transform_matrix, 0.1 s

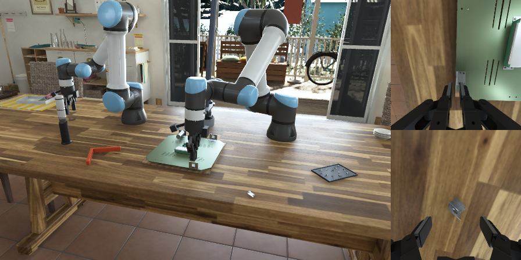R 157 -774 821, 0 0 -100, -97 -26 0, 85. L 545 79 839, 2 -2 -100, -100 3 -2, 13. Camera 1522 347 1338, -90 -24 -37, -26 96 1
right matrix: 0.258 -0.966 -0.003 0.157 -0.966 -0.258 -0.001 -0.774 0.000 0.003 -1.000 0.821; gripper: 0.085
left matrix: -0.033 -0.999 0.019 0.545 -0.999 0.032 -0.019 0.079 0.018 -0.019 -1.000 0.839; gripper: 0.013

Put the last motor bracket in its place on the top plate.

right matrix: 0.308 -0.951 -0.003 0.157 -0.951 -0.308 -0.001 -0.774 0.000 0.003 -1.000 0.821
left matrix: -0.041 -0.999 0.019 0.545 -0.999 0.041 -0.019 0.081 0.018 -0.019 -1.000 0.856; gripper: 0.053
